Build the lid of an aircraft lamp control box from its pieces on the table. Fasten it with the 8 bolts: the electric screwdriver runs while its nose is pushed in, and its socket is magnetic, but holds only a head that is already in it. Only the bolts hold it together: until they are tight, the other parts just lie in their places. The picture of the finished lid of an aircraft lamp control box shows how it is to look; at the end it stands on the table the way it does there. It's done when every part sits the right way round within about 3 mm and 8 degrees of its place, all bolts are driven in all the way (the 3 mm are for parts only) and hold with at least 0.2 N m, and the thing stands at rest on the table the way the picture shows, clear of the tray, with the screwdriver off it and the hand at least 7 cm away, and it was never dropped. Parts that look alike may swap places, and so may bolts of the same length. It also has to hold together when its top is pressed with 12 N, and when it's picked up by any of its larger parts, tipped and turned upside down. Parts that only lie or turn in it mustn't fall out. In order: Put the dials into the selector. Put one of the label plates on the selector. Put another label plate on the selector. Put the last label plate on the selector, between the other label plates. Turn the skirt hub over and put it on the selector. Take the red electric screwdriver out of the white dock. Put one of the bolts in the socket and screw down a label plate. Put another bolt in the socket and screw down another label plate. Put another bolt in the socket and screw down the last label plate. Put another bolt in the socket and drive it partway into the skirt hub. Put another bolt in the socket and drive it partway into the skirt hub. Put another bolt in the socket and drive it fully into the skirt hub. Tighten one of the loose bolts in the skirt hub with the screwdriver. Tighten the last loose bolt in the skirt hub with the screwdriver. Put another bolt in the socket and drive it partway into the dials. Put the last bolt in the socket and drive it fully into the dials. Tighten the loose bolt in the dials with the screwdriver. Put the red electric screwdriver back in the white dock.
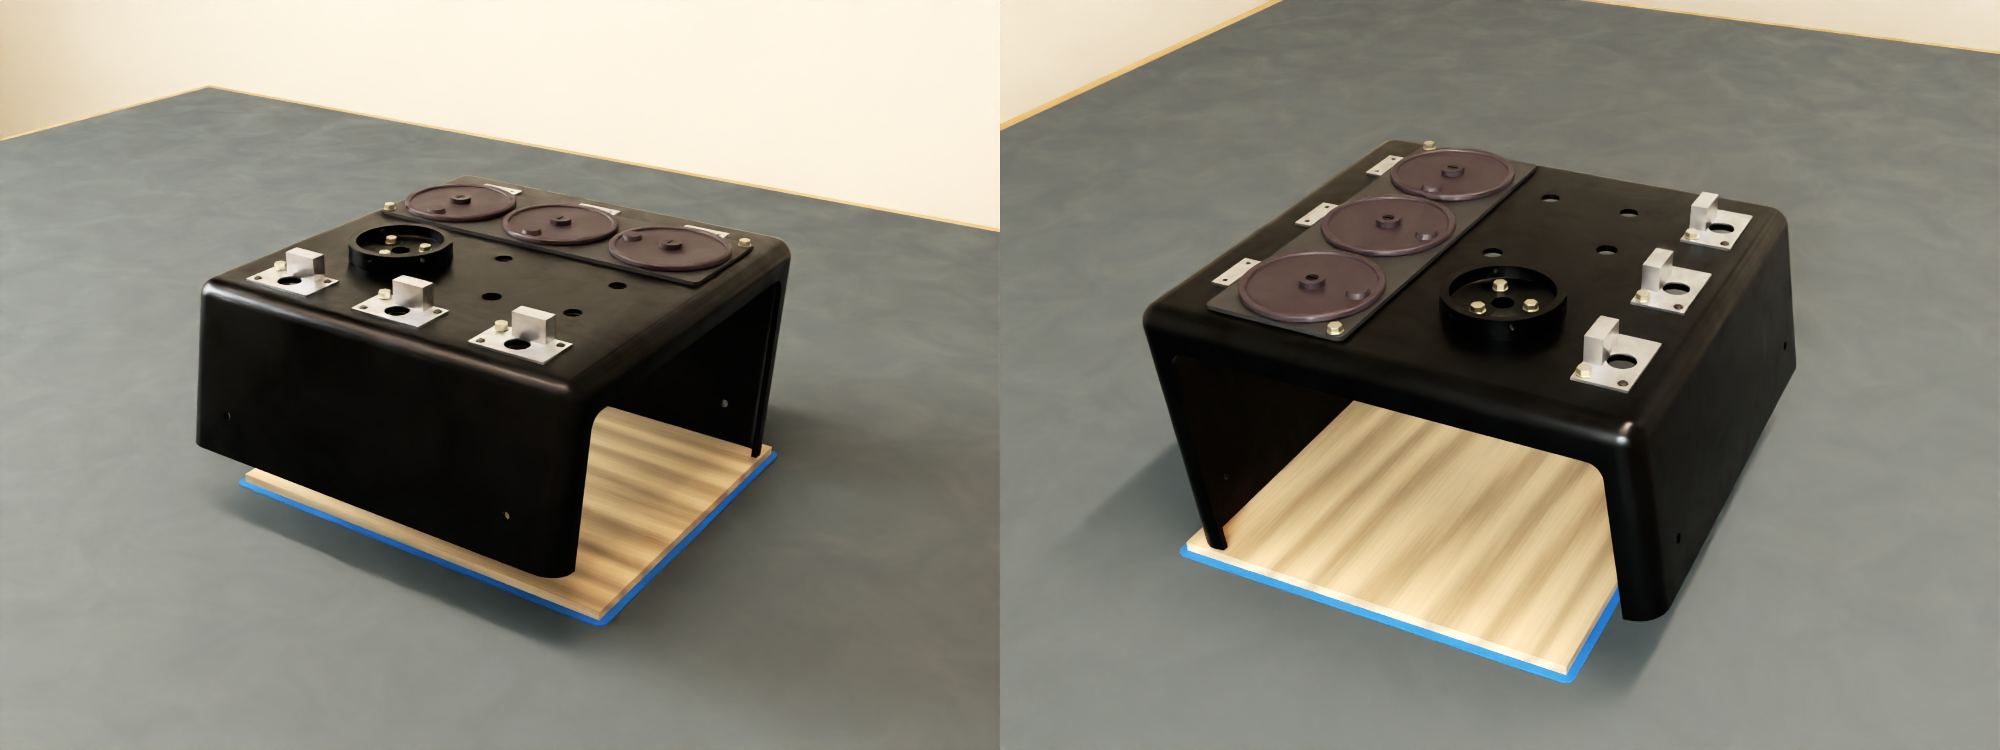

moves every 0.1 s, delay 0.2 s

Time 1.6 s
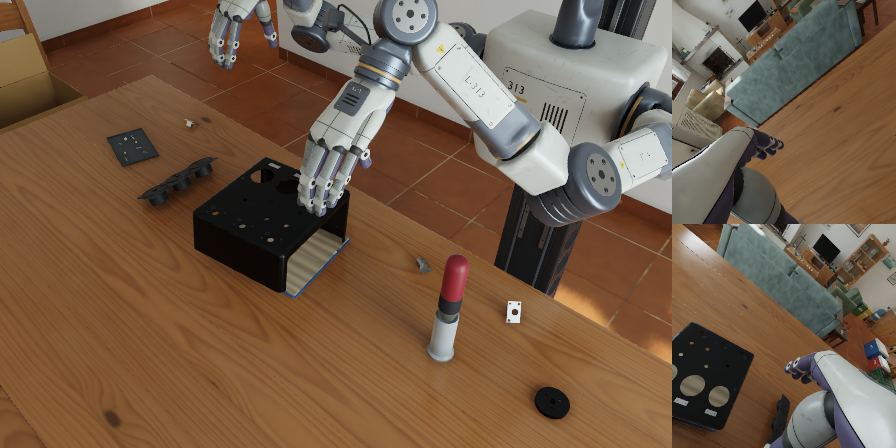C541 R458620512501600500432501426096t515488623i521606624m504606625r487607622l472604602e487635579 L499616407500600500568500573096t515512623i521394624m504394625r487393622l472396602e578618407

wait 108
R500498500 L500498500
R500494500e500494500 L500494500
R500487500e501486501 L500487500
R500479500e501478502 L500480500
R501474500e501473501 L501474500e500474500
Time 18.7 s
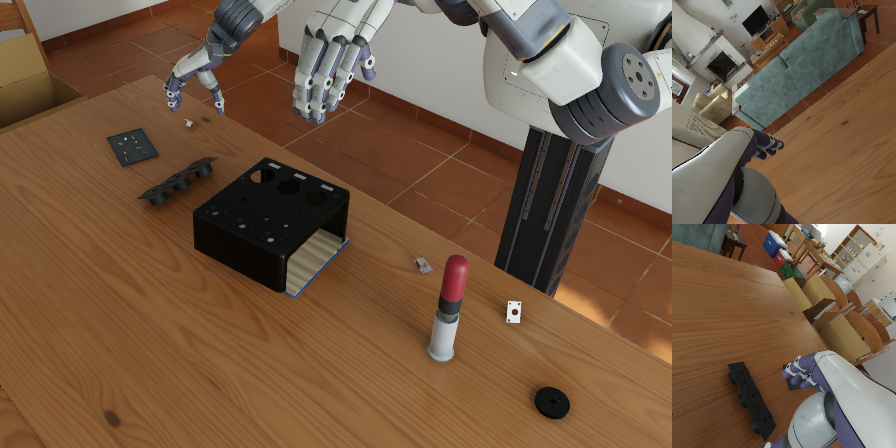C541 R425656518499600500401499517084t515497624i521596625m504596625r488597622l472597606e492605587 L499582407500600500568501573096t515512623i521394624m504394625r487393622l472396602e579584407

R477547504501519501500
R478543504501518501500
R481540503500517501500
R484532503500514501500
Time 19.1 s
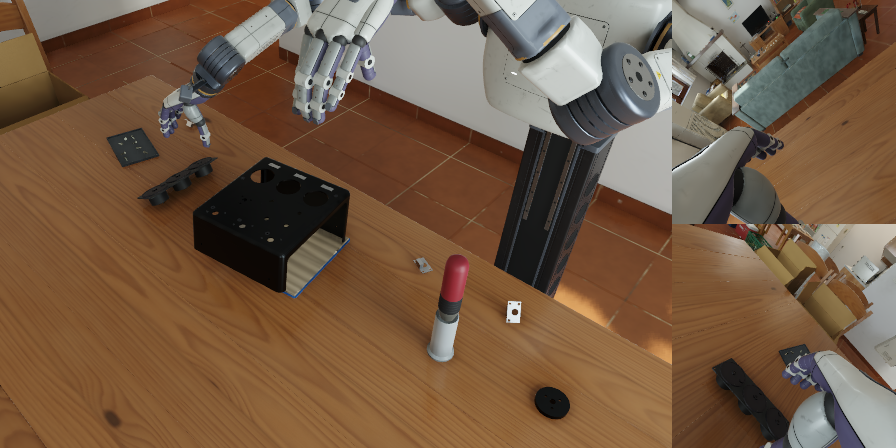C541 R415675520498600501410498543084t515497624i521596625m504596625r488597622l472597606e488618577 L499582407500600500568500573096t515512623i521394624m504394625r487393622l472396602e579584407

R489523502500509501500 L500500500
R494512501500505501500
R498505501
R499501500500501500500
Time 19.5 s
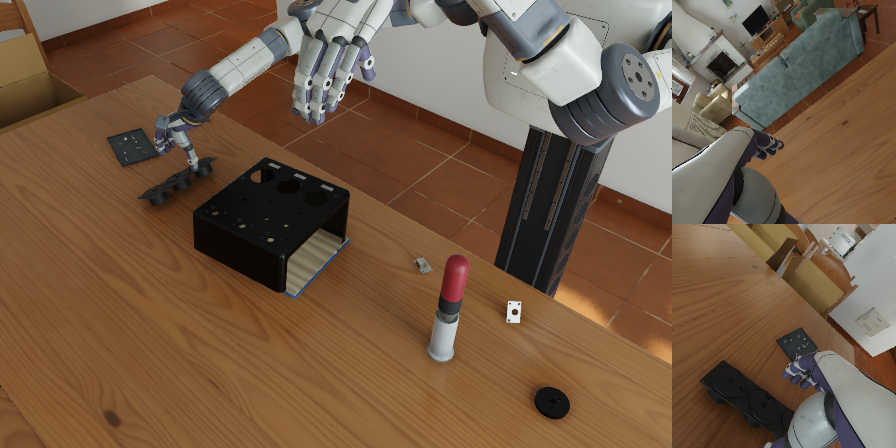C541 R409688521498600501420497559084t515497624i521596625m504596625r488597622l472597606e486627567 L499582407500600500568500573096t515512623i521394624m504394625r487393622l472396602e579584407

hold
hold
hold
hold
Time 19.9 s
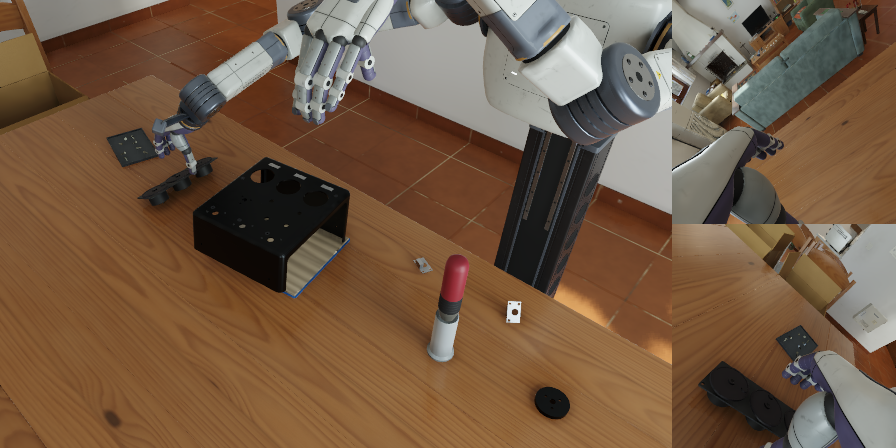C541 R408690521497600501421497561084t515497624i521596625m504596625r488597622l472597606e486628566 L499582407500600500568500573096t515512623i521394624m504394625r487393622l472396602e579584407

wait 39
Rt500509500i500492500m500492500r500492500l501495502
R499502502t500512500i500488500m500488500r500488500l501492503
R497504503t500512500i500489500m500488500r500488500l500492503
R495507506t500506500i500495500r500494500l500493502
R493510507t500508500i500496500m500498500r500495500l500492501
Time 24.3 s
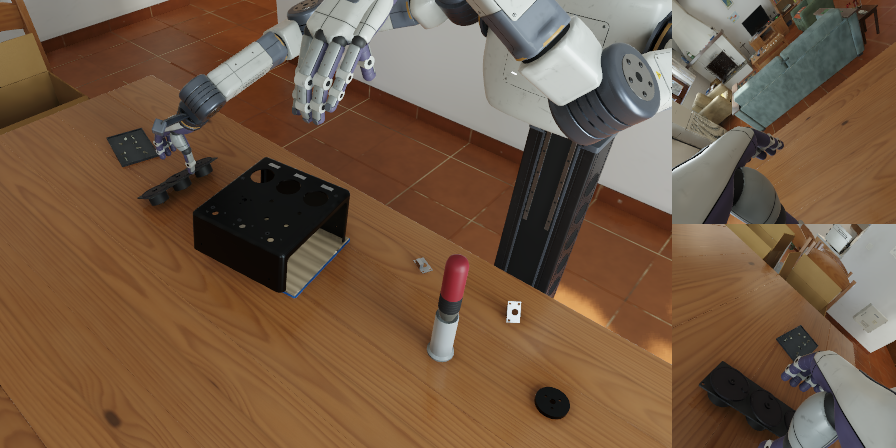C541 R408690521497600501421497561070t515504624i521589626m504590625r488590622l473593608e486628566 L499582407500600500568500573096t515512623i521394624m504394625r487393622l472396602e579584407

R492512508500501500500t501518498i500491499m500496499r500496500
R492512507t502528495i500485499m500492499
R494510505t502526494i500485498m500490499
R497509503t499488502i500504501m500500501
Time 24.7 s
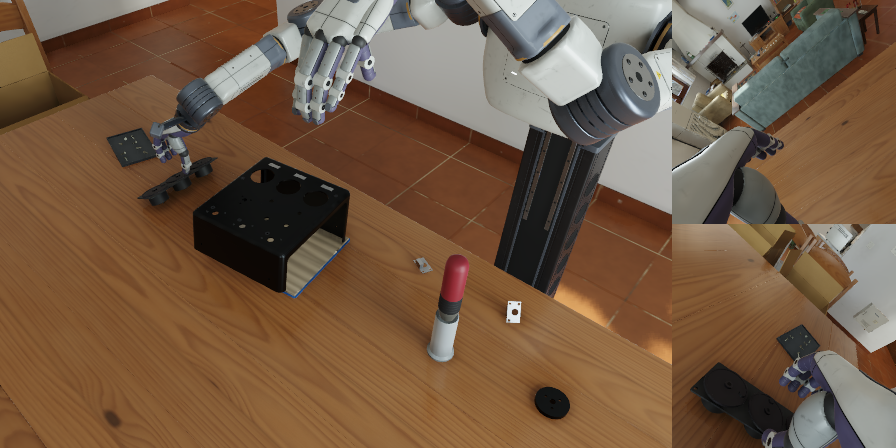C541 R405694524498600501421497561050t515516624i521581625m504583625r488582622l473583610e486629565 L499582407500600500568500573096t515512623i521394624m504394625r487393622l472396602e579584407

R499507501t498479504i500509501m500503501
R500505500
R501503499
R503500498t500492500i500506500m500506500r500505500l500505500
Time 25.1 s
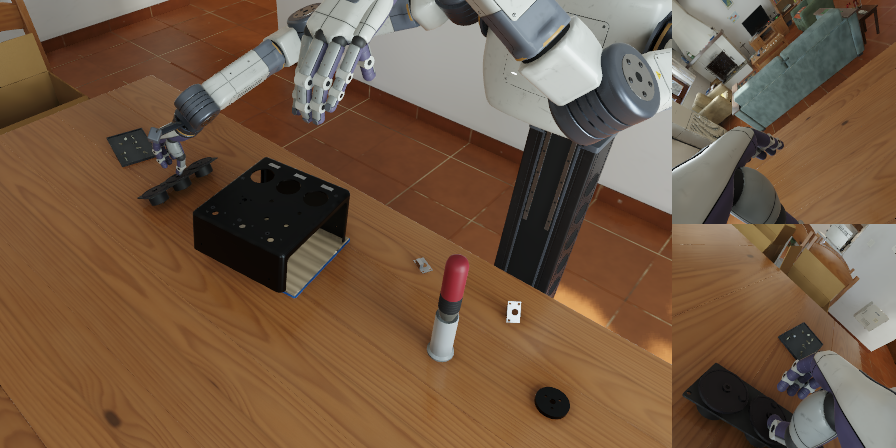C541 R404697525497600501421497562040t515523624i521577626m504578625r488580622l473582610e486631563 L499582407500600500568500573096t515512623i521394624m504394625r487393622l472396602e579584407

R505498497t500482500i500517500m500517500r500516500l500515496
R506496496m500516500r500516500
R507497494
R507498494
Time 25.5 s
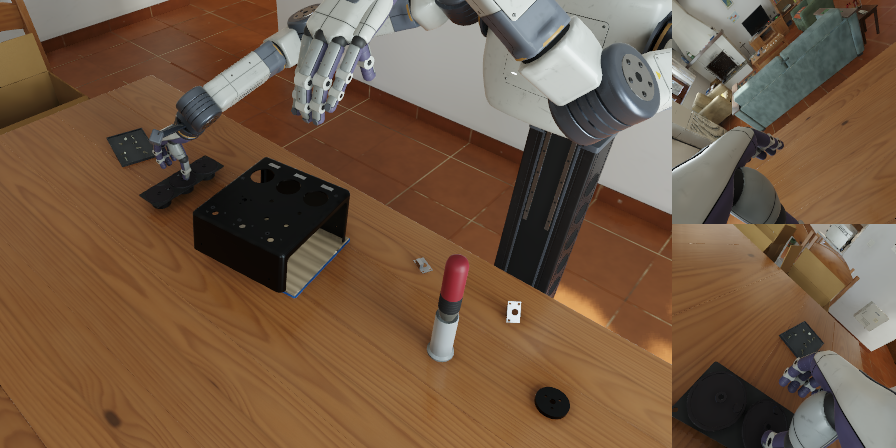C541 R405698525497600501421497562062t515508625i521586626m504586626r488586622l472589609e486631564 L499582407500600500568500573096t515512623i521394624m504394625r487393622l472396602e579584407

R506499496
R503499498
hold
hold
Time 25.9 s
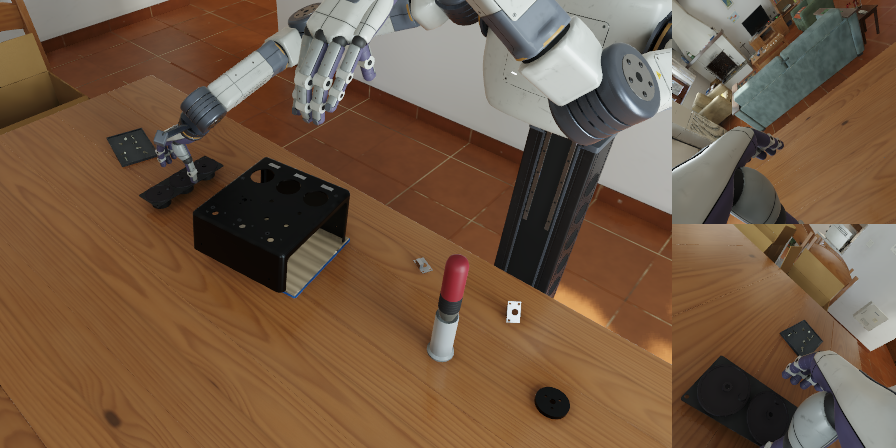C541 R408697523497600502421497562084t515497625i521596626m504596625r488597622l473597606e486631564 L499582407500600500568500573096t515512623i521394624m504394625r487393622l472396602e579584407

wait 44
R501502499
R501505499501500500500e499499499
R501509499
R500511500501500501500
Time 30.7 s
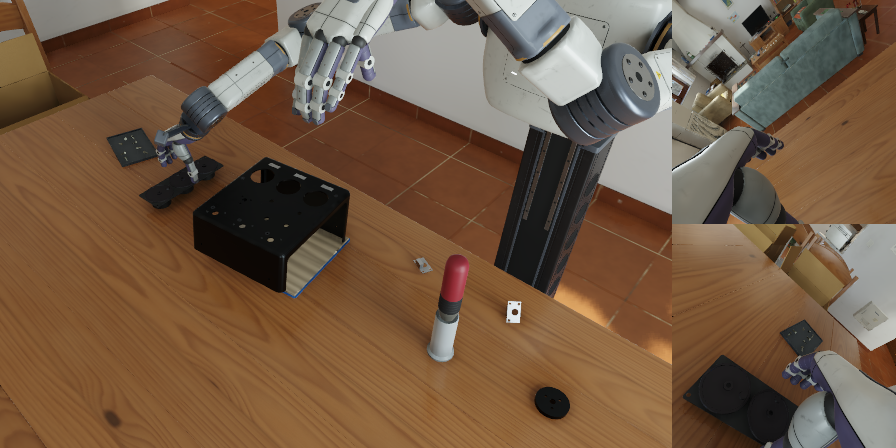C541 R408697522497600501421497562084t515497625i521596626m504596625r488597622l473597606e486631564 L499582407500600500568500573096t515512623i521394624m504394625r487393622l472396602e579584407

R501513500
R500513501
R500510501
R500507500
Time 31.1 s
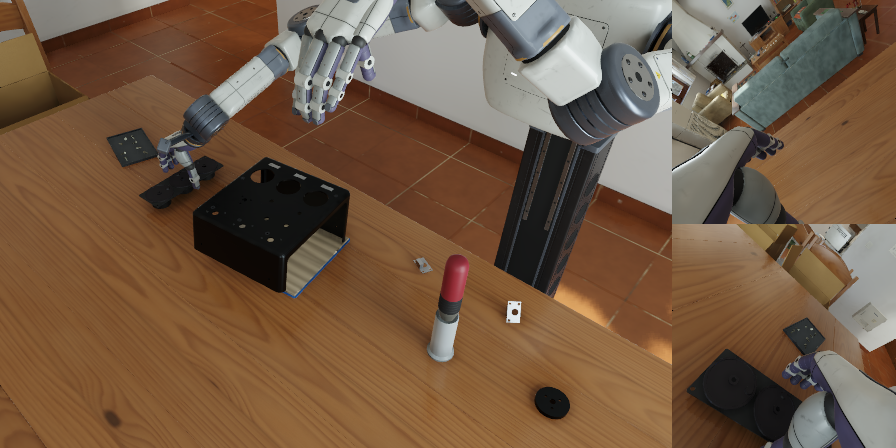C541 R408701522497600503421496562084t515497625i521596626m504596625r488597622l473597606e486632563 L499582407500600500568500573096t515512623i521394624m504394625r487393622l472396602e579584407

R500504500
hold
hold
R500500500t500504500i500496500m500495500r500495500l500487503
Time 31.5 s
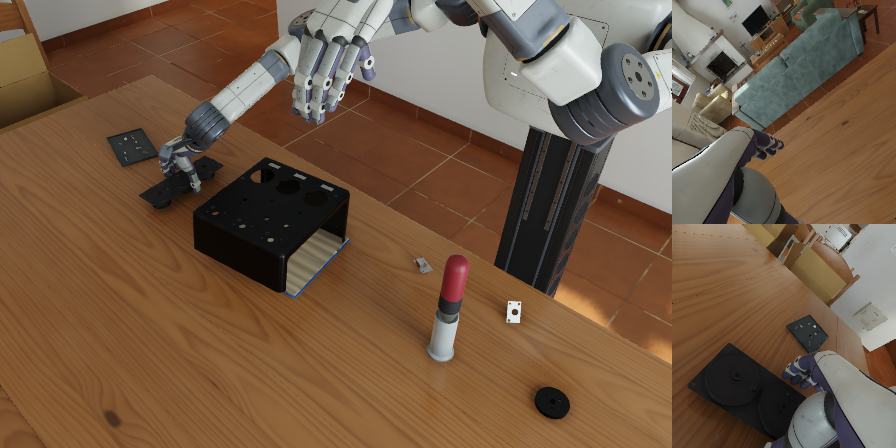C541 R408704522497600503421496562084t515497625i521596626m504596625r488597622l473597606e486634562 L499582407500600500568500573096t515512623i521394624m504394625r487393622l472396602e579584407

Rl500486503
Rt500504500i500496500m500495500l500488502
Rt500504500i500496500m500495500r500495500l500492501
Rt500504500i500496500m500495500r500495500l500493501
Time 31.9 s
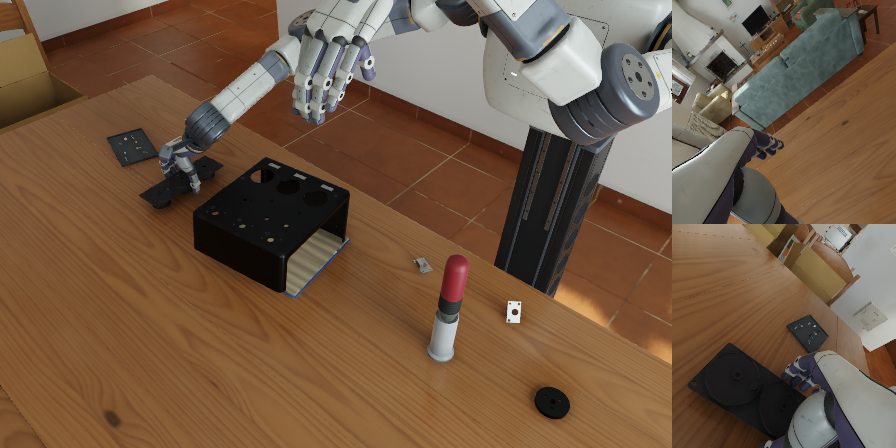C541 R408704522497600503421496562076t515501625i521592626m504592625r488593622l473585609e486634562 L499582407500600500568500573096t515512623i521394624m504394625r487393622l472396602e579584407

Rt500504500i500496500m500495500r500495500l500494500
Rt500504500i500496500m500495500r500495500l500495500
Rt500504500i500496500m500495500r500495500l500496500
Rt500499500i500495500m500495500r500495500l500495500
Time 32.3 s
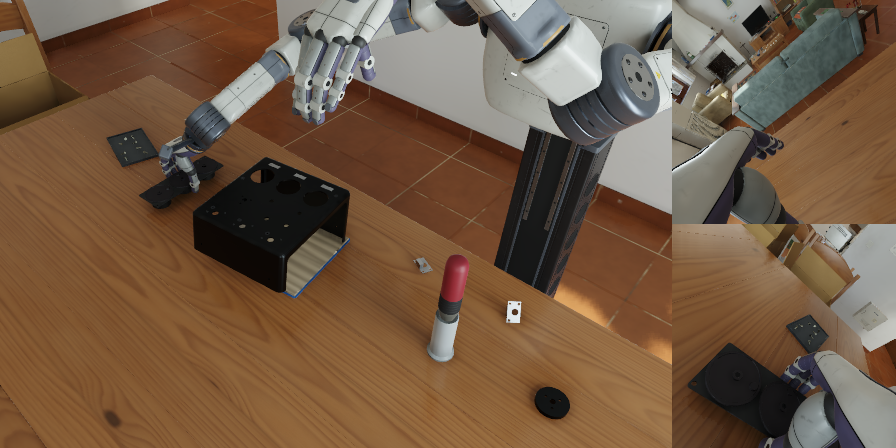C541 R408704522497600503421496562067t515505625i521588625m504586625r488587622l472576609e486634562 L499582407500600500568500573096t515512623i521394624m504394625r487393622l472396602e579584407

Ri500495500m500495500r499500500l500495500
Ri500495500m500500499r500501500l500495500
Ri500495500m500501500r500501500l500495500
Rt500504500i500499500m500499500l500508500
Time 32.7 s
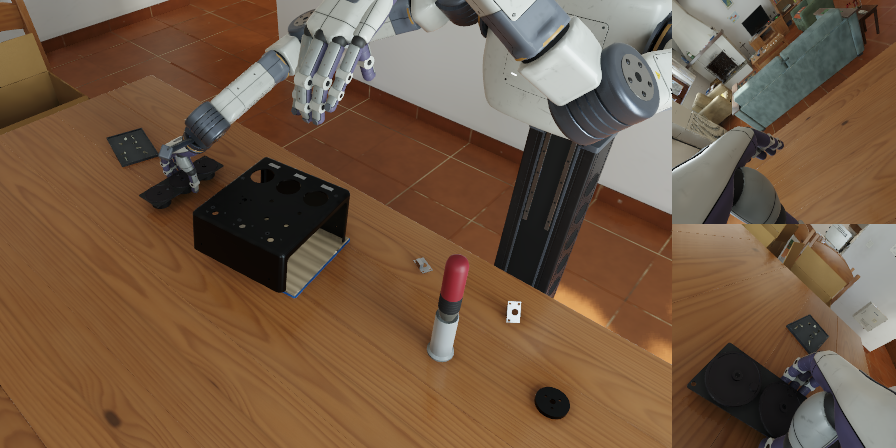C541 R408705522497600503421496562062t515504625i521582626m504581626r487584622l472571609e486634562 L499582407500600500568500573096t515512623i521394624m504394625r487393622l472396602e579584407

Rt501509500i500498500m500497500r500499500
Rt501512500i500496500m500496500
Rt500510500
Rt500510500i500493499m500495499r500499500l500499500
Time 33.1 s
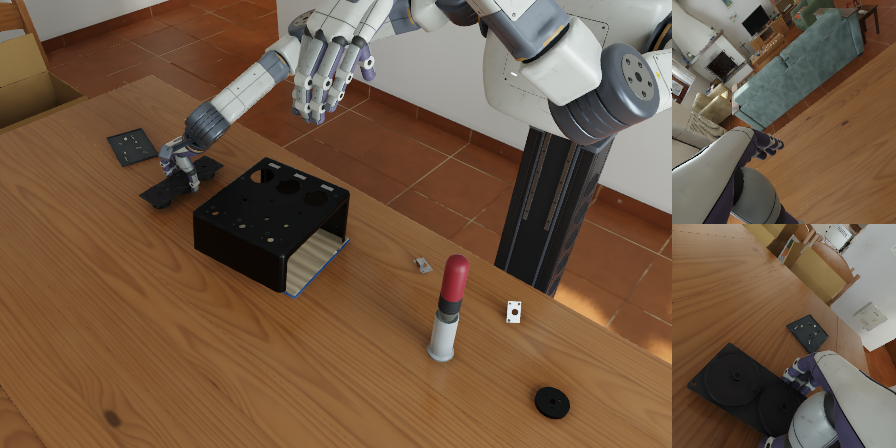C541 R408705522497600503421496562060t515506624i521582626m504581625r487585622l472577609e486634562 L499582407500600500568500573096t515512623i521394624m504394625r487393622l472396602e579584407

Ri500492499m500495499r500498500
Ri500493499
R500498500t500510500
R500495500
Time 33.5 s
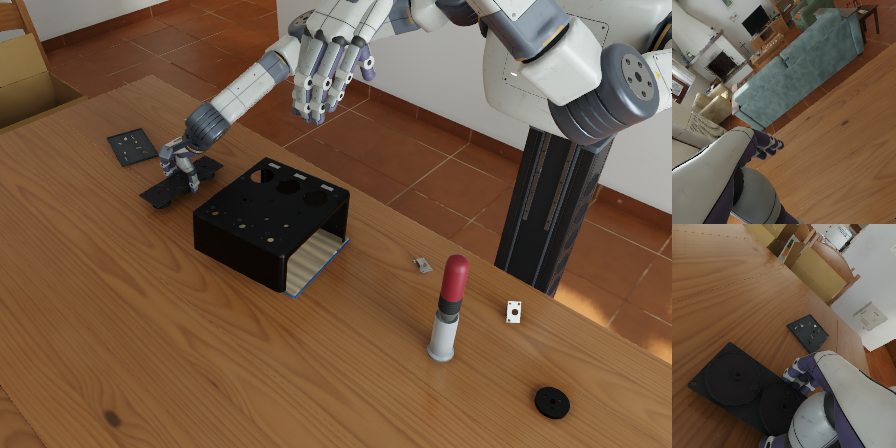C541 R408705522497600503421496562058t515507624i521581625m504579625r487584622l472577609e486634562 L499582407500600500568500573096t515512623i521394624m504394625r487393622l472396602e579584407

R500488500
R500477500
R501470500
R501470500
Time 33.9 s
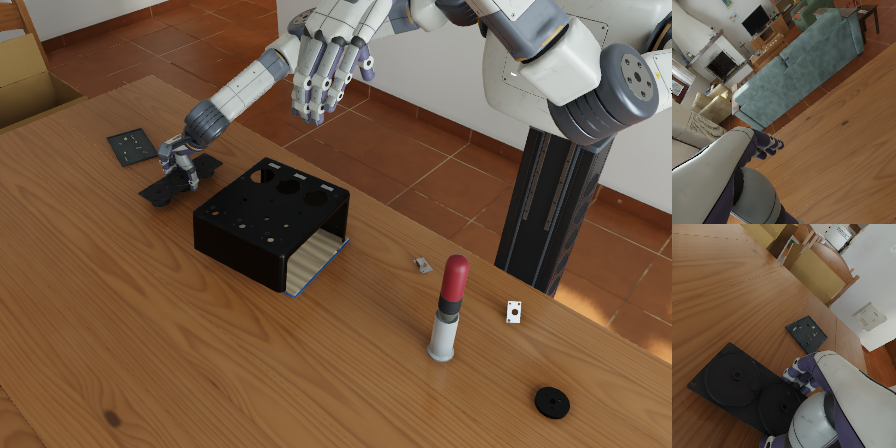C541 R408702522497600503421496562058t515507625i521581625m504579625r487584622l472576609e486633563 L499582407500600500568500573096t515512623i521394624m504394625r487393622l472396602e579584407

R500479500
R500489499
hold
hold
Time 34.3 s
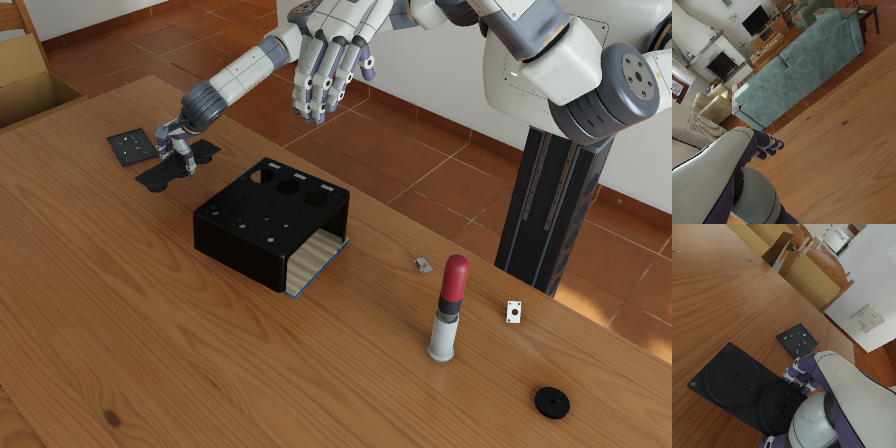C541 R408692522496600503421496562058t515507625i521581625m504579625r487583622l472576609e486629566 L499582407500600500568500573096t515512623i521394624m504394625r487393622l472396602e579584407

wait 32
Ri499494500
hold
hold
hold
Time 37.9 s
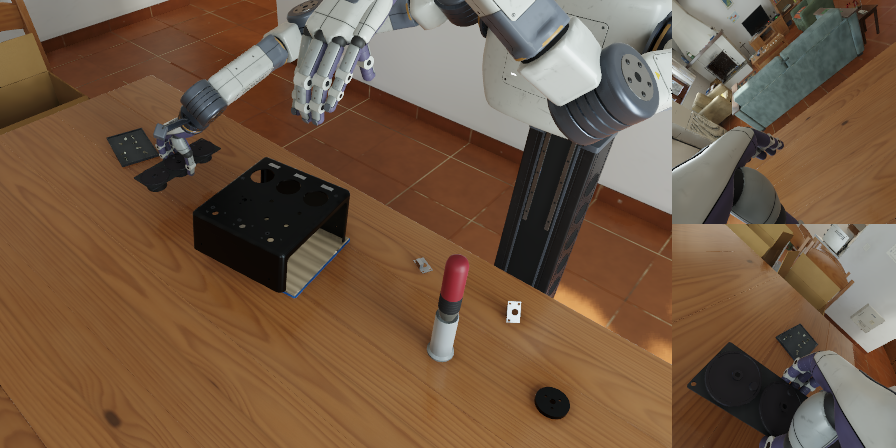C541 R408692522497600503421496562058t515507625i521581625m504579625r487583622l472576609e486629566 L499582407500600500568500573096t515512623i521394624m504394625r487393622l472396602e579584407

R502495499500499500500
R505489498499497499500
R509478495499494499500
R513468492499491498500
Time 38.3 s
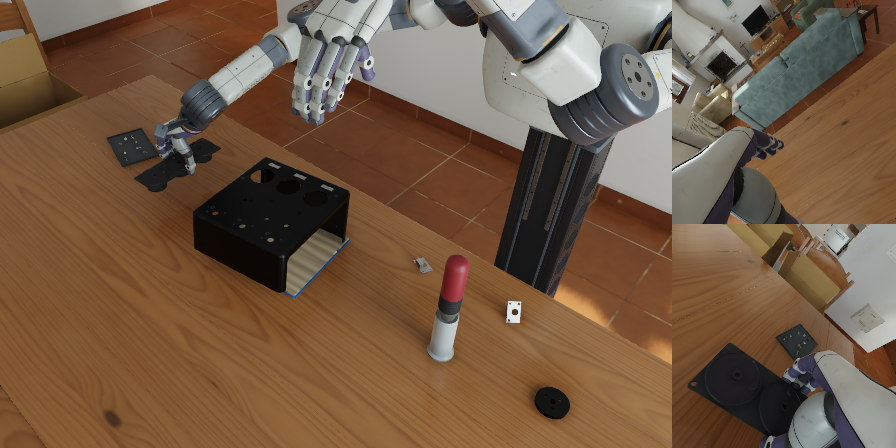C541 R408692522497600503421496561058t515507625i520581625m504579625r487583622l472576609e486629566 L499582407500600500568500573096t515512623i521394624m504394625r487393622l472396602e579584407

R517459489499488498500
R521454488498485498500
R523452487498484497500
R523453487498484497500t499511500e504474517
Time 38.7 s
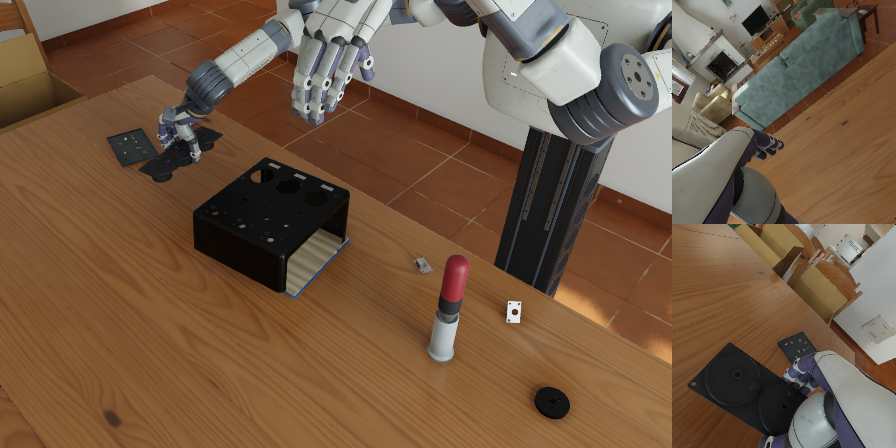C541 R413681519499600501414498552058t515507625i520581625m504579625r487583622l472576609e486623572 L499582407500600500568500573096t515512623i521394624m504394625r487393622l472396602e579584407

R526458485498482497500
R530463483498479497500
R535473480498476498500
R537479477498473498500
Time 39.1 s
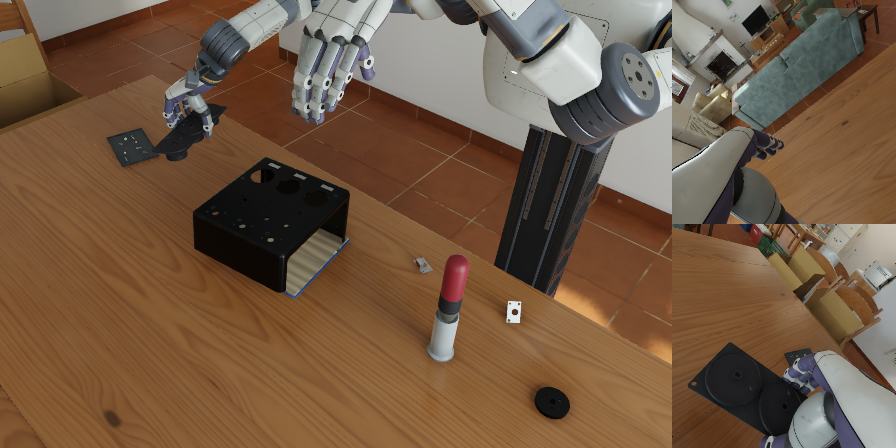C541 R423662513502600499405502530058t514507625i520581625m504579625r487583622l472577609e488613579 L499582407500600500568500573096t515512623i521394624m504394625r487393622l472396602e579584407

R540488476498470499500
R542494475498469499500t500510500
R543500475498470500500
R542503475499470501500t501510500
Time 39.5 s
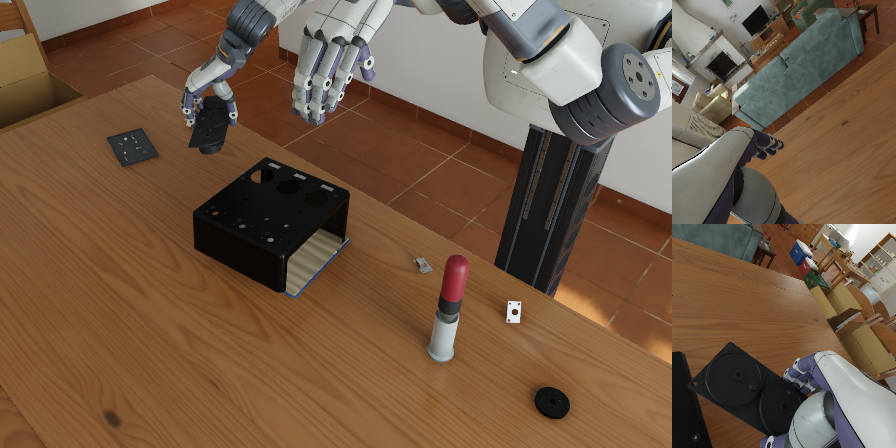C541 R438654505505600498400505493058t514507625i520581625m504579625r487583622l472576609e491606586 L499582407500600500568500573096t515512623i521394624m504394625r487393622l472396602e579584407

R541508475499470502500
R541512475499470502500
R541516476499470502500
R539518477499472502500
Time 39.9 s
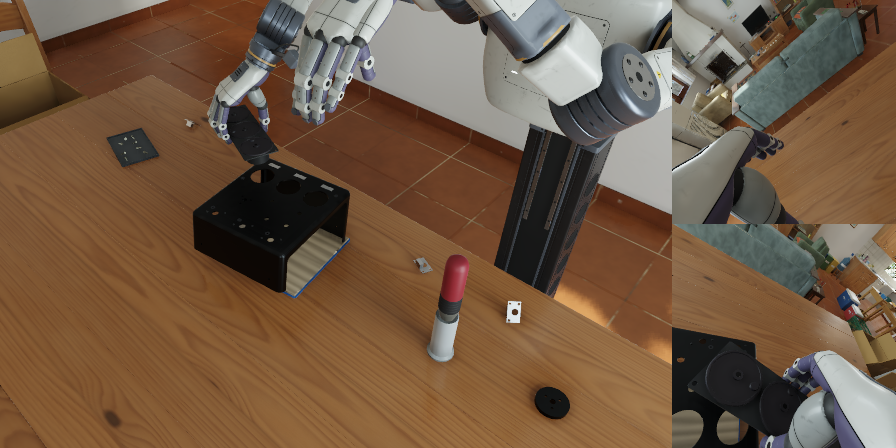C541 R455655495504600499412503453058t514507625i520581625m504579625r487583622l472576609e494602589 L499582407500600500568500573096t515512623i521394624m504394625r487393622l472396602e579584407

R532519482499477502500i501494500
R524518487499483502500
R513514492499490501500
R506509496499495500500
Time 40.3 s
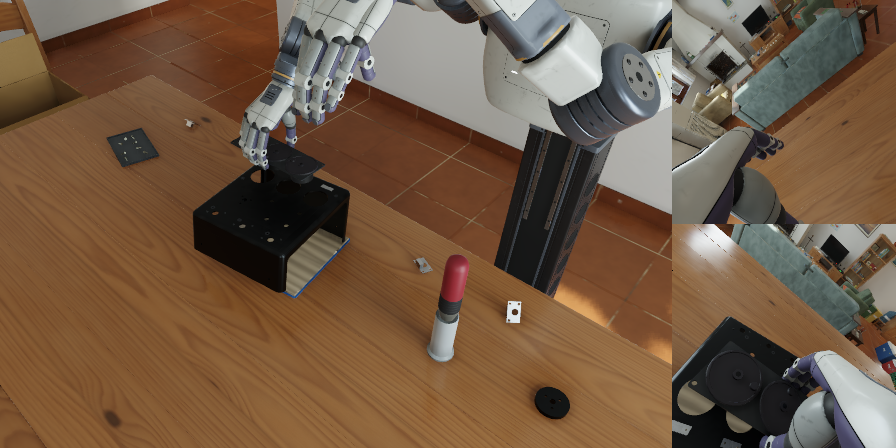C541 R470663486501600499437500423058t515507625i521581625m504579625r487583622l472576609e493604588 L499582407500600500568500573096t515512623i521394624m504394625r487393622l472396602e579584407

R502504499
Ri499494499
hold
hold
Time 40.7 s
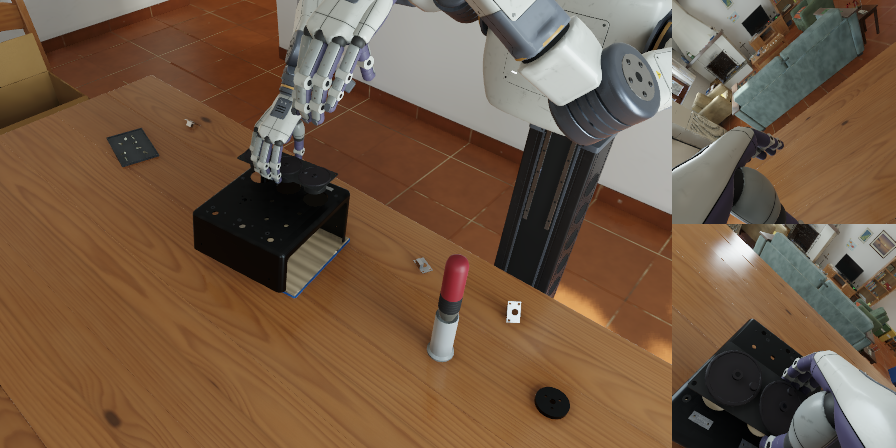C541 R474667484500600498445498417058t515507625i521581626m504579625r487583622l472576609e493606587 L499582407500600500568500573096t515512623i521394624m504394625r487393622l472396602e579584407

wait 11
Rt500510500
hold
hold
hold
hold
hold
hold
hold
hold
hold
R500499500
R500500500
R500502500501500501500
R501504500
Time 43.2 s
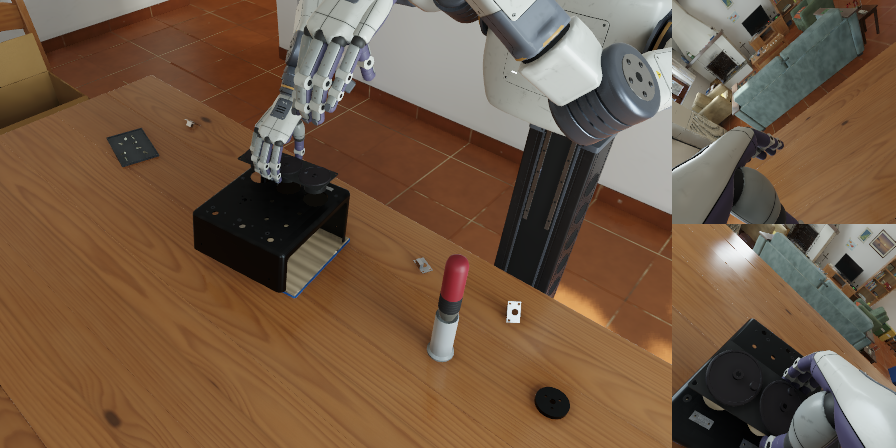C541 R474667484500600498444498417057t515507625i521581625m504579625r487583622l472576609e493606587 L499582407500600500568500573096t515512623i521394624m504394625r487393622l472396602e579584407

R501506500502500501500m500498500
R501507500
R500506500
R500503500
